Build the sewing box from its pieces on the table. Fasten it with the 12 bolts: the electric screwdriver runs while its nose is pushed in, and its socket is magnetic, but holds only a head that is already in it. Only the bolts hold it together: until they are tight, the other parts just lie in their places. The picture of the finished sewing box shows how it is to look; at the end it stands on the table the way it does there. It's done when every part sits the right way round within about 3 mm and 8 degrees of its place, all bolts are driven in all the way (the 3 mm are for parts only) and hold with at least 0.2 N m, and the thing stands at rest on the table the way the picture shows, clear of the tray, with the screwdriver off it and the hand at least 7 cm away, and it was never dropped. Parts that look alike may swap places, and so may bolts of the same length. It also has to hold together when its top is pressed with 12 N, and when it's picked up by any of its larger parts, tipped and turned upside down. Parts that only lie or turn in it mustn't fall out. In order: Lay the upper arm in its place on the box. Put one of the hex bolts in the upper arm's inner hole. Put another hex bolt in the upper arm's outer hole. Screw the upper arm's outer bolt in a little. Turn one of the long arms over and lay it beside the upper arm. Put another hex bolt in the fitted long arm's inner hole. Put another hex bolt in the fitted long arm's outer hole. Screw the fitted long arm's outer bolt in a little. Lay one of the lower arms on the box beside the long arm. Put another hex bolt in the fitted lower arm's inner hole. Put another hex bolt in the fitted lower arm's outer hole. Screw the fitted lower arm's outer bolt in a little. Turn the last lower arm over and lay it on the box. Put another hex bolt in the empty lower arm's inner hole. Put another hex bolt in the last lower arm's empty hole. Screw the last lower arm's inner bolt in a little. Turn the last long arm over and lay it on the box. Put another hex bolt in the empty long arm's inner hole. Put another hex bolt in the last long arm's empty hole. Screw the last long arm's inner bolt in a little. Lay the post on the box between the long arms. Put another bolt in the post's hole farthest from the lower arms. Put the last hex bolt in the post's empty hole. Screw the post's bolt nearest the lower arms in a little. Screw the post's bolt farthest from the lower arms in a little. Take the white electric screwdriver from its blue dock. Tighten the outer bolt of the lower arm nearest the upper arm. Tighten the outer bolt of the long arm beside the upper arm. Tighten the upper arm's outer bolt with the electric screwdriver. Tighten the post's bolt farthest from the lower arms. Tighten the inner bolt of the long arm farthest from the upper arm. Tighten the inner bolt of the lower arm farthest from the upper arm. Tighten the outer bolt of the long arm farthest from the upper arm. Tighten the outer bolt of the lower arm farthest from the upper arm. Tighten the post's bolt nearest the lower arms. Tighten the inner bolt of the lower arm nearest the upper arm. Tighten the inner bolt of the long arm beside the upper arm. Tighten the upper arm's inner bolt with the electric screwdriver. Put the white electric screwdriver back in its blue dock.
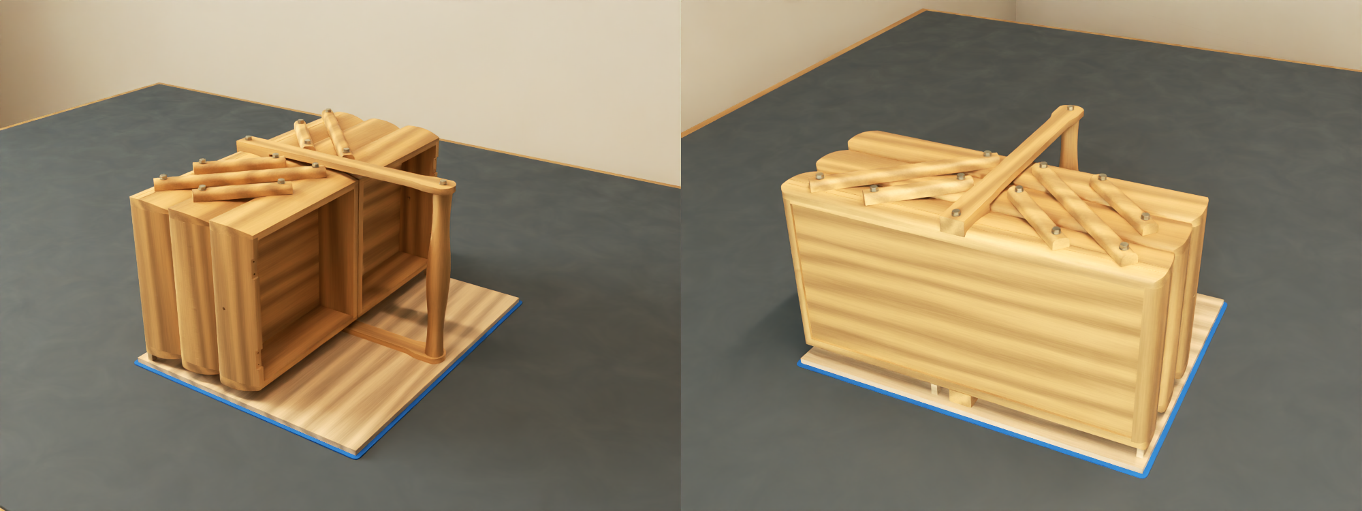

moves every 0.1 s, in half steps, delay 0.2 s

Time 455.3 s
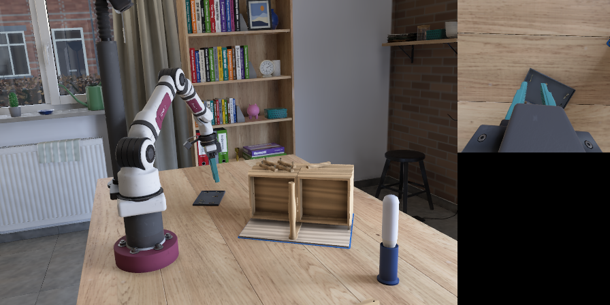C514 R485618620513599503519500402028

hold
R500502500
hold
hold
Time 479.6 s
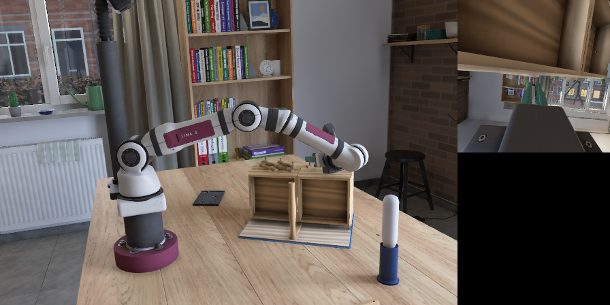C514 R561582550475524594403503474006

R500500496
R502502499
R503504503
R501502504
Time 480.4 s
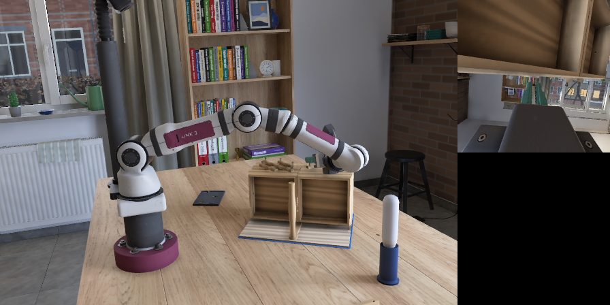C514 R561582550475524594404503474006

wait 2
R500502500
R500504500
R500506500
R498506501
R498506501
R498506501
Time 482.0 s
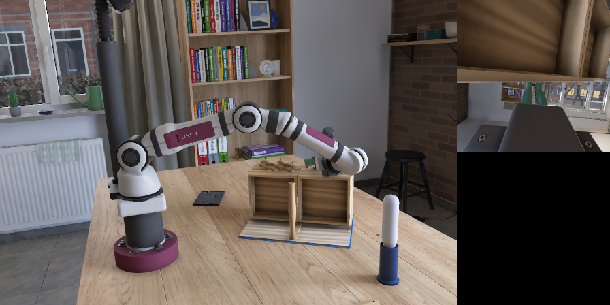C514 R561584550475524594403503474006

hold
hold
R500502500
R500504500
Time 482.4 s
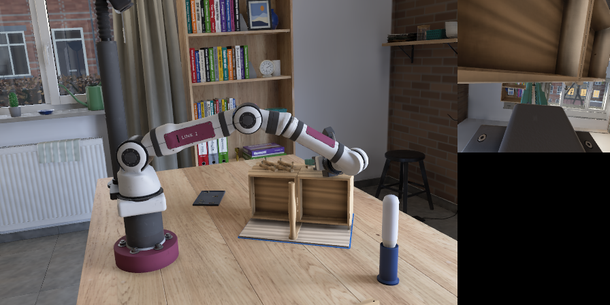C514 R561584550475523594404503474006

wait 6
R499502498
R499500498
hold
hold
hold
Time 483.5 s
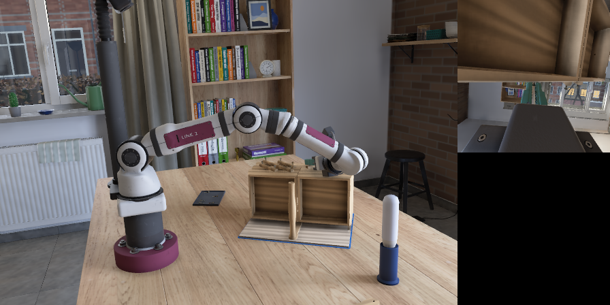C514 R561584550475524594404503474006

R501500502
R501502502
R499502498
R499504496
R498504501
hold
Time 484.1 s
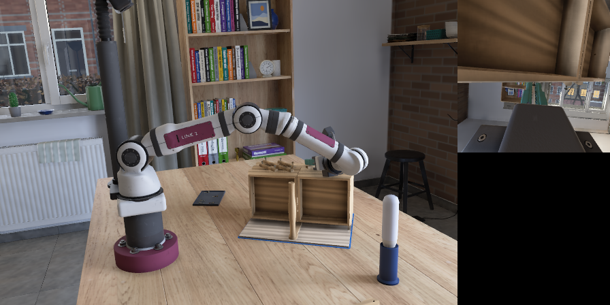C514 R561584550475523594404503474006

R503502501
R504500500
R503500501
R498502501
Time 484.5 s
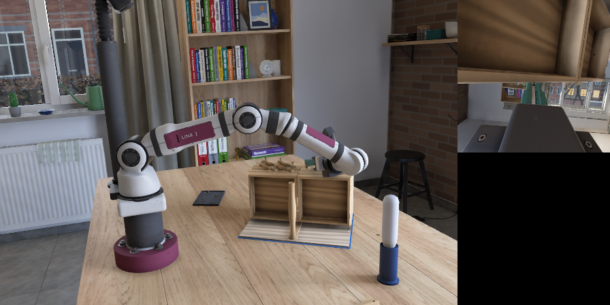C514 R561584550475524594404502474006

hold
R500504500
hold
hold
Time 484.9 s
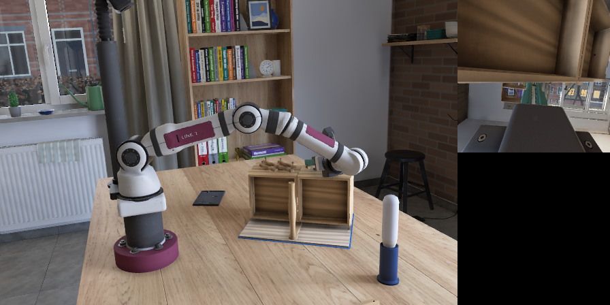C514 R561584550475524594403503474006

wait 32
R500502500499500498515
R500502500499500498506
R500500500
hold
hold
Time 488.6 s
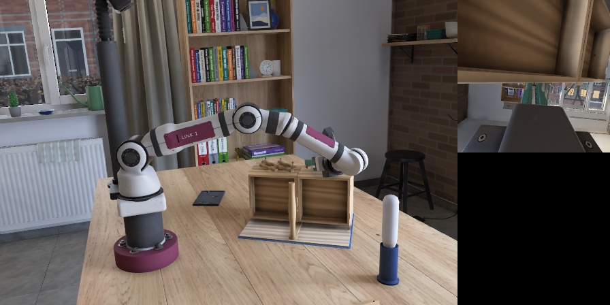C514 R561584550475524594404503474007

R500496500
R501492502
R501484502499500498500
R500474500497498493500
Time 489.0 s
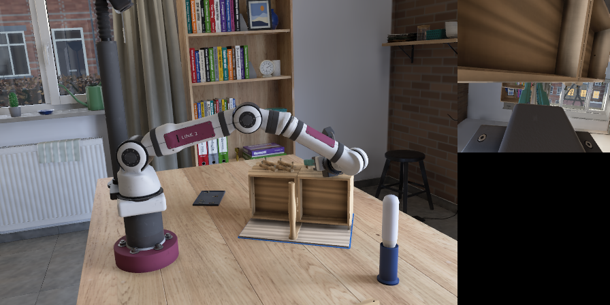C514 R561584550475524594404503474012

R498472501497494482500
R495476504495490472500
R490480508494488468500
R487480510493488466516
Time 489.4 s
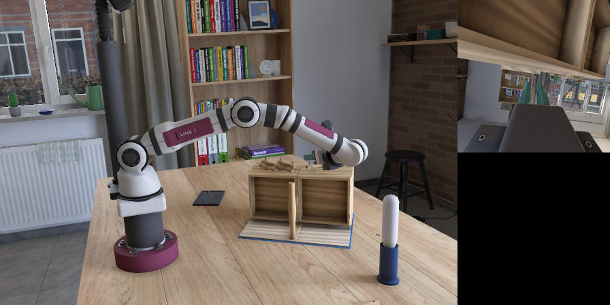C514 R561579550475527593404509472012

R482482514493484466500
R480484514493482466500
R478488515495482465500
R477490518496480467500
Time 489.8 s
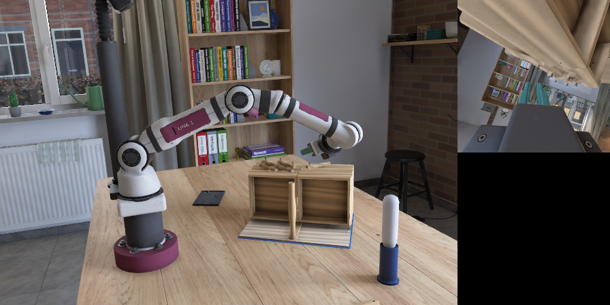C514 R559575551475536590411528464012

R478492520494480468500
R476494520494478468500
R473494519495478470500
R473494519495478470500
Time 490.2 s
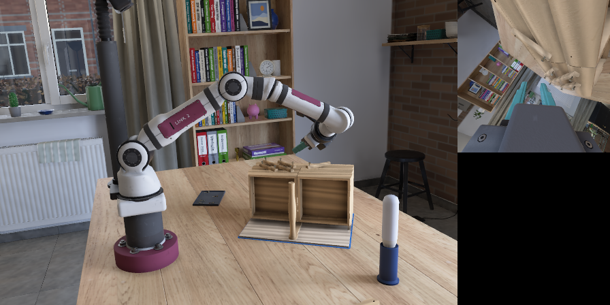C514 R553573556473547584428548450028

R473496519495476470500
R471496518497474471500
R471498518497474471500
R471498520498474473500
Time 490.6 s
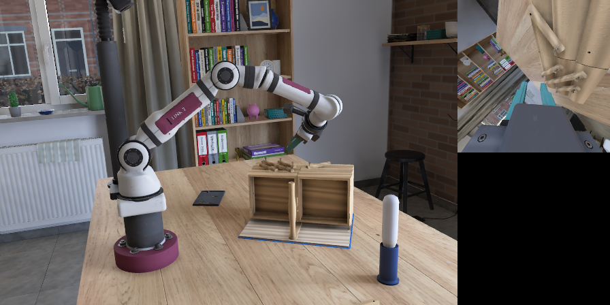C514 R548572560472557578450560438028

R471498520496474474500
R471498520496474474500
R471498520498472473500
R471500518499472475500
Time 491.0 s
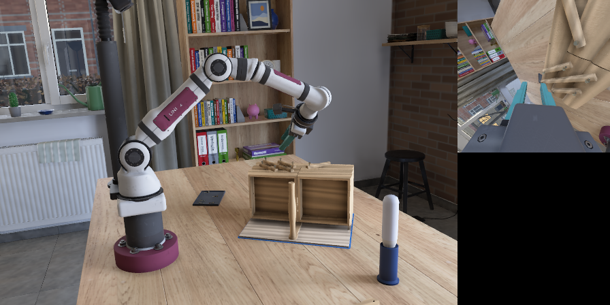C514 R542571564470563572473567431028

R471500518499472475500
R471500518499472475500
R473502519499470475500
R474504521499470477500
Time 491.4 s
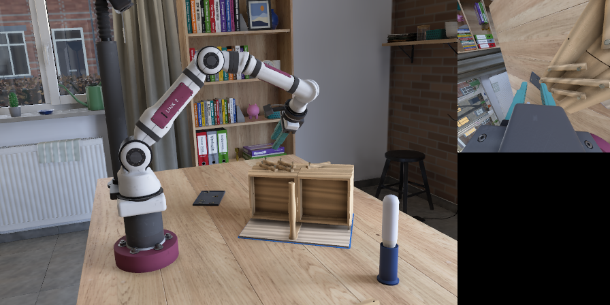C514 R536571568470570565501568427028

R473506519499470477500
R472506517499470477500
R472506515499470477500
R472506515500468478500
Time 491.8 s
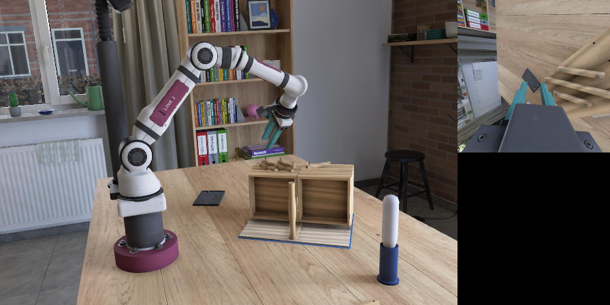C514 R529572572470577557532564431028

R470508516498468479500
R472508515498468479500
R472508515501468480500
R472510515501468480500
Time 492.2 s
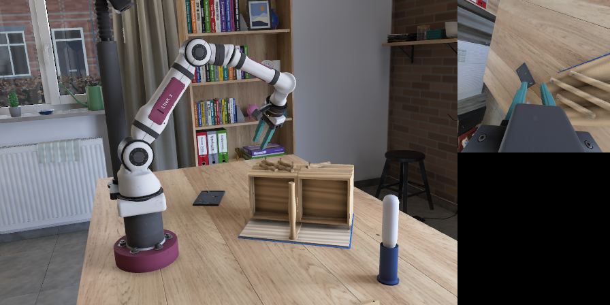C514 R523574576471582550557556441028

R472510515501468480500
R472510515501466480500
R472510515502466482500
R472510515502466482500
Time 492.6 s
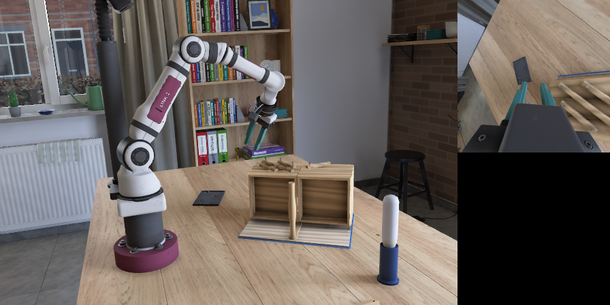C514 R517576579473586543577546457028

R474510515500466483500
R475512514500466483500
R474512515502466484500
R473514513502466484500
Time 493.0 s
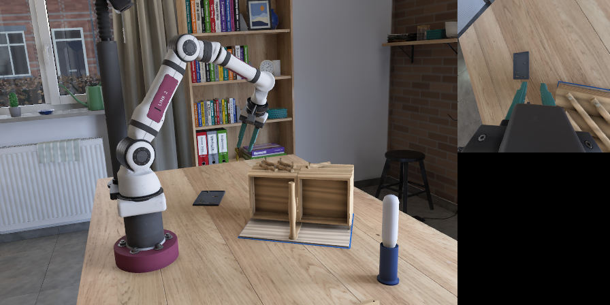C514 R511578582474589537591535479028

R472514511500466485500
R474516510500466485500
R475516512500466485500
R473516513501464487500
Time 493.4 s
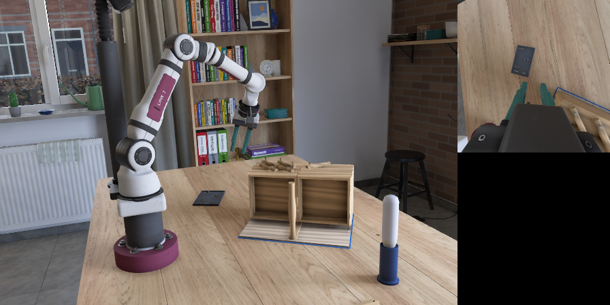C514 R506581585476592533597525500028

R473516513501464487500
R473518513501464487500
R474520510501464487500
R476522509501464487500
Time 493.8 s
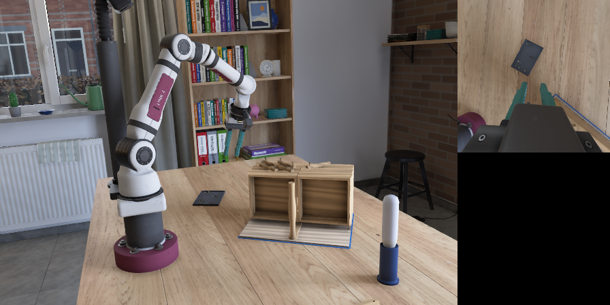C514 R499585587479594526595513529028

R476524509502464489500
R477526511500464489500
R478526511500464489500
R478528511500464489500
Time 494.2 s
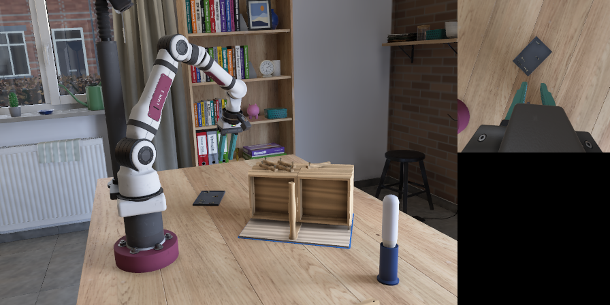C514 R494589589481596522585504553028

R478528511500464489500
R480530508498464490500
R481534507499464492500
R481538507499462492500
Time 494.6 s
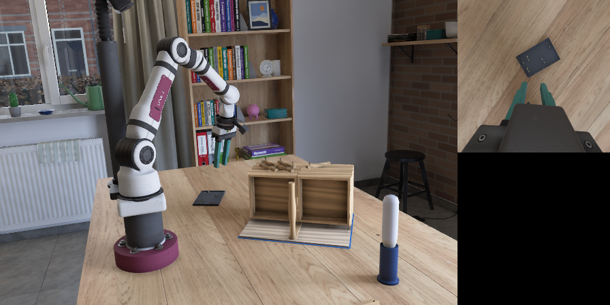C514 R490595591484597517570499571028

R481542505499462492500
R481548507497464493500
R485554506498464494500
R488558503496464495500
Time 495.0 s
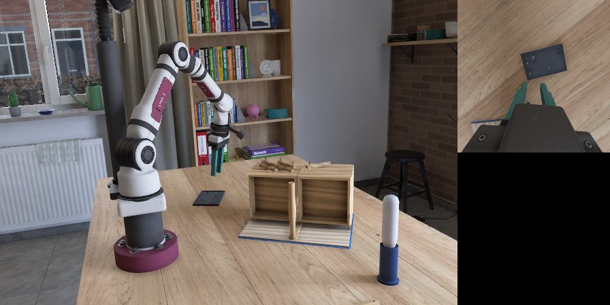C514 R486602593486598512547496588028

R494562500496466495500
R498560501497472497500
R498552501497480499500
R499540503499488498500
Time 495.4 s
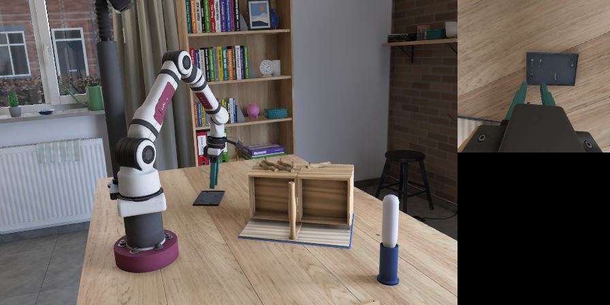C514 R483616594488599504519498598028

R501522502
R501508502500500500500
hold
R500500500
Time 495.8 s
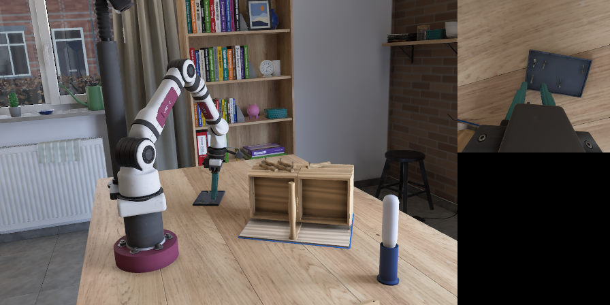C514 R483625594488599502509499600028

hold
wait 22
R501502497499500498484
R502510495499498492500
R503516492499498486500
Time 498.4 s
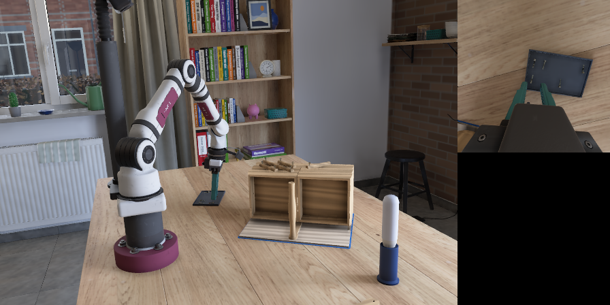C514 R483625594488599502509500600028

R503516492498498484500
R502512493499498486500
R500508496
R499504498
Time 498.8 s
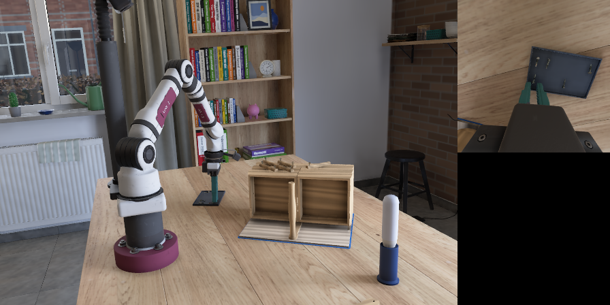C514 R484628592498600500508500600012

R499504503
R499502509
R500500511
R500500511
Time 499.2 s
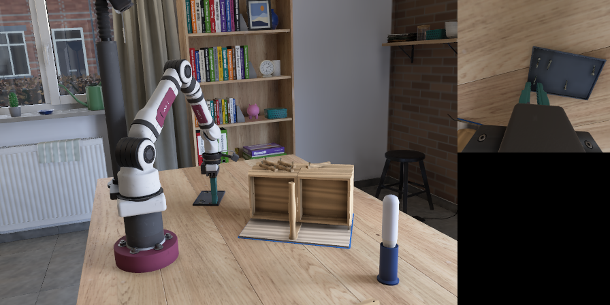C514 R483629592500600500508500600012

R500500506
R501500504
R503494501
R501490497501500502506
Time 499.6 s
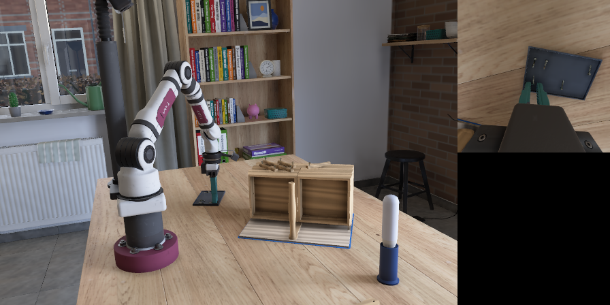C514 R484629594500600500508500600012

R497486497501500513500
R496484500502500523500
R500486500503500518500
R502490499
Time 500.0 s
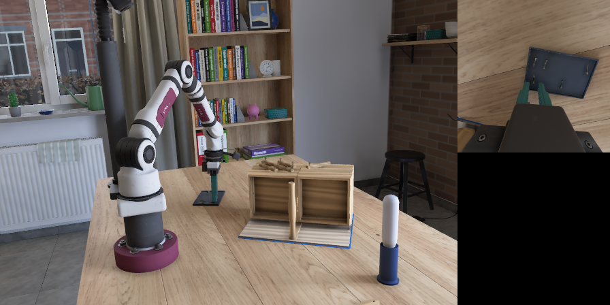C514 R483627594494600501508500600018

R502494499
hold
hold
hold
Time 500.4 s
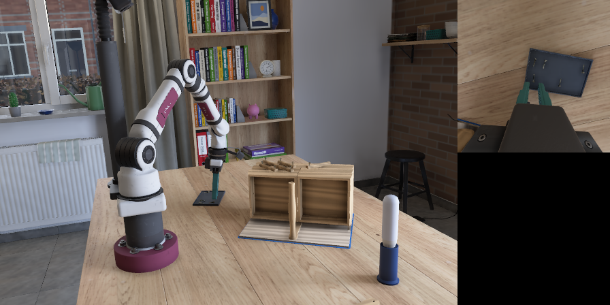C514 R484625594488599502508499600018

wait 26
R500506500500500500493
R499518498
R497524499
R497520499
R498514501
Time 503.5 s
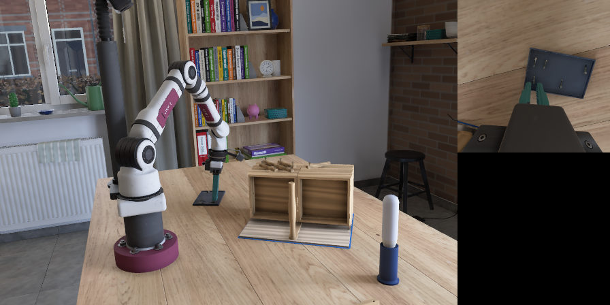C514 R483627594488599501508499600011

R500510500
hold
hold
R500502500500500500489
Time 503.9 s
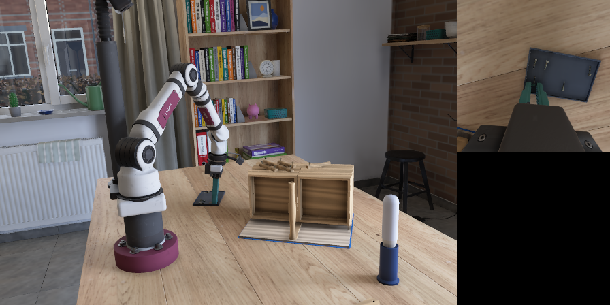C514 R483630594488599502508499600011

hold
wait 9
R500500500
R500484500
R501458502501498497500
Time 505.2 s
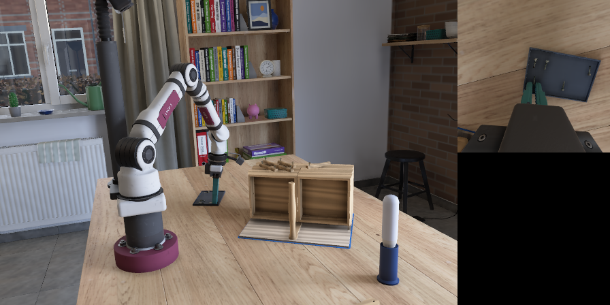C514 R483630594488599502508499600006

R503428501502496493500
R506406498502494489500
R514396492502496482500
R530396488500498478500
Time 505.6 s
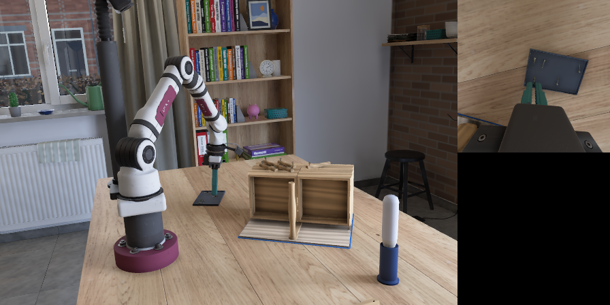C514 R483621594491600503506498600006

R549404483496502474500
R565412479493506471500
R573422473490510469500
R579430467488514468500
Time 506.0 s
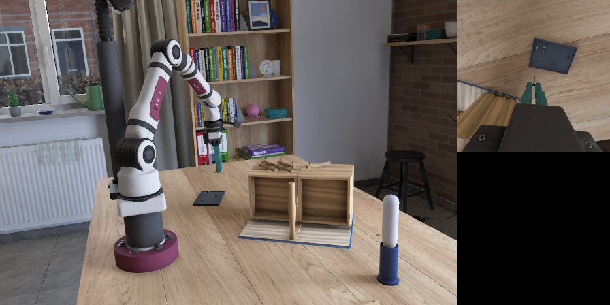C514 R491598591508600503505496600006

R584440463487518466500
R588452461485520467500
R586460462485520467500
R582464462485522467500
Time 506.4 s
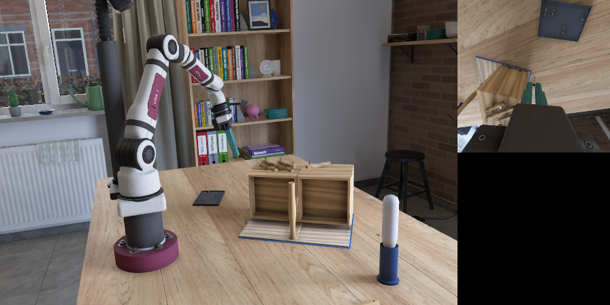C514 R508584584530595494515502599006

R579468460483522468500
R578474459484522470500
R578480459484522470500
R576484457484522470500
